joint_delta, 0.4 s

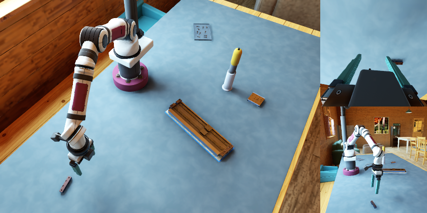R joints 69 54 73 -26 67 -91, 150 -465 56, -12 2 -99, 14 -99 -4, 75. Camera 606 -670 946, -33 51 -80, 84 55 0

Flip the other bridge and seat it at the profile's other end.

R573643235531603309500
